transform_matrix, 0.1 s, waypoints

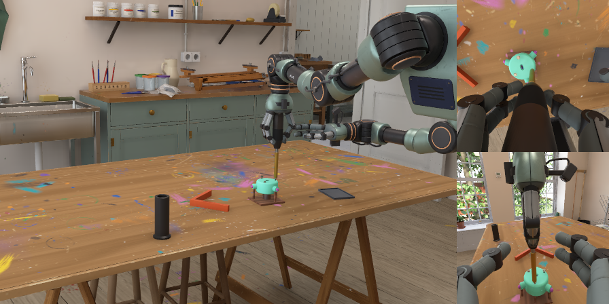R 634 -22 220, 32 95 -1, 95 -32 2, 57, tips 0 -38 145, 12 37 147, -12 37 147. L 660 61 205, 0 -1 -100, -28 -96 0, 24, tips 0 21 145, 12 -21 146, -12 -21 147. Base. Camera -747 1258 553, 80 -57 -21, -58 -82 3
right matrix: -0.015 0.946 0.324 0.634 0.018 -0.323 0.946 -0.022 1.000 0.020 -0.012 0.220; gripper: 0.057; thumb: 0.000 -0.038 0.145; index: 0.012 0.037 0.147; middle: -0.012 0.037 0.147
left matrix: 0.961 -0.278 0.003 0.660 -0.278 -0.961 -0.005 0.061 0.004 0.004 -1.000 0.205; gripper: 0.024; thumb: 0.000 0.021 0.145; index: 0.012 -0.021 0.146; middle: -0.012 -0.021 0.147
base: 0.000 0.000 0.000

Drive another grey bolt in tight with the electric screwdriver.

right matrix: -0.015 0.946 0.324 0.649 0.019 -0.324 0.946 0.017 1.000 0.020 -0.013 0.225; gripper: 0.058; index: 0.012 0.037 0.146; middle: -0.012 0.037 0.146
left matrix: 0.960 -0.281 0.007 0.660 -0.281 -0.960 -0.014 0.062 0.010 0.012 -1.000 0.205; gripper: 0.010; thumb: 0.000 0.013 0.142; index: 0.012 -0.014 0.144; middle: -0.012 -0.015 0.145
